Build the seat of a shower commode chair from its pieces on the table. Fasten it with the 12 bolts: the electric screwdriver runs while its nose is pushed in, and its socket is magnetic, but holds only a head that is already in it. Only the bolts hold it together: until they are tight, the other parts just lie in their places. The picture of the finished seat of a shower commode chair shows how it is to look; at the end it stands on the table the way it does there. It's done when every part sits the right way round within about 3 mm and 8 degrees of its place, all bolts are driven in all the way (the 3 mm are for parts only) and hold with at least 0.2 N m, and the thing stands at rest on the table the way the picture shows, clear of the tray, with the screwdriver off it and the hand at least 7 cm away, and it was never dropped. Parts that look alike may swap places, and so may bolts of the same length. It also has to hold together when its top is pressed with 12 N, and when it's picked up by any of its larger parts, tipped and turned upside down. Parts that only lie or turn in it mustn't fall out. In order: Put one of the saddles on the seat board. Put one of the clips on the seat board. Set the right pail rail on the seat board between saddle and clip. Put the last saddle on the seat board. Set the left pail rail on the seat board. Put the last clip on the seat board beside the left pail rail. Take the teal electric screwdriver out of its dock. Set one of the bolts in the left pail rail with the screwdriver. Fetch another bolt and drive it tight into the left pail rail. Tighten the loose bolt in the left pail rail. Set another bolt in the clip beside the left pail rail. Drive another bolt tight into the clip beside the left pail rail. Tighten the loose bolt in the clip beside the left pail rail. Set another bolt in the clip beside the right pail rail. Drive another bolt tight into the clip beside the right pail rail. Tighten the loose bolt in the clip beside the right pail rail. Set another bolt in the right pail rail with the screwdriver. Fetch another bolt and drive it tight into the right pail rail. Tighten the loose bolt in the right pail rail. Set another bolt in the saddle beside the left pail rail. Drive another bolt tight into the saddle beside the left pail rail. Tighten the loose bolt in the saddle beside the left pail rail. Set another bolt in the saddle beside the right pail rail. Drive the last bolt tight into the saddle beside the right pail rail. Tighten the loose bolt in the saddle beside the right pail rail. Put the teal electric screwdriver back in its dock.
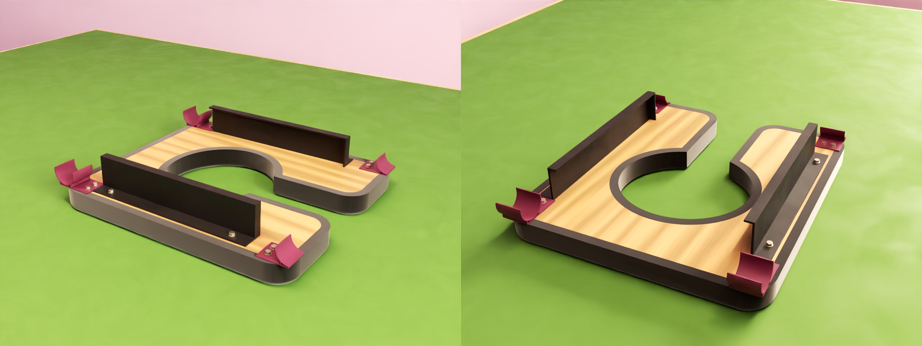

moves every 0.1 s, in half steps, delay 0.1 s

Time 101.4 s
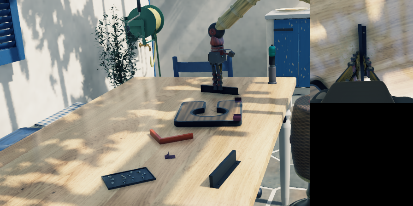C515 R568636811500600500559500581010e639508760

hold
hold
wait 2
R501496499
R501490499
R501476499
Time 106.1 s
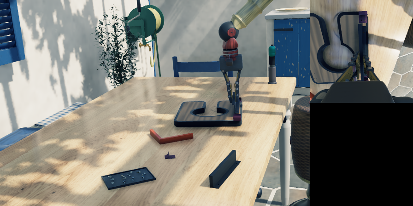C515 R571626714504600499598496480009e655499727

hold
hold
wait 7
R501498501
R501500501
R503502500
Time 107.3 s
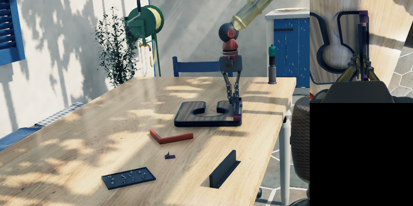C515 R571627714503600499598497481009e654499727

R503504500
R503504500
R503504500499500499500
R503504500
R503504500
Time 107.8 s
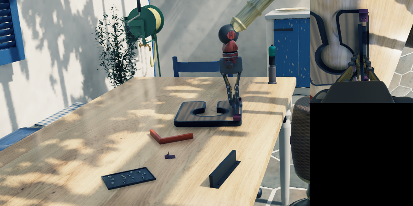C515 R571629714504600499598496481009e653500727

R501500499
R501498499
R501498499
R501498499
hold
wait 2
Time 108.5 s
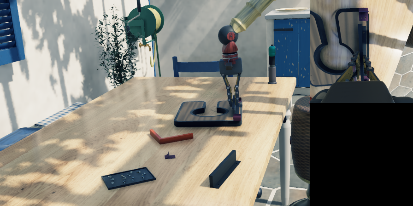C515 R571629713504600499598496480009e652500727

hold
hold
hold
hold
hold
hold
R501498501500500500515
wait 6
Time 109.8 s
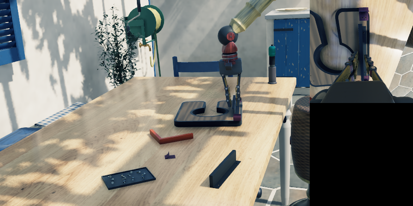C515 R570630713504600499598495480025e652500727

hold
R503494500
R503486500
R501474501
R501460501
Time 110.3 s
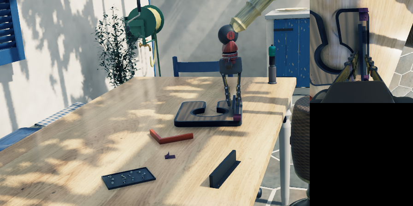C515 R571628713504600499598496480024e653500727

R500456503
R500460503
R500472503
hold
hold
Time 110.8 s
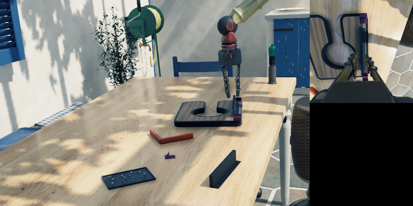C515 R570619714504600499598496480024e657497728

hold
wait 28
R503492500
R503488500
R501484501
R503484503
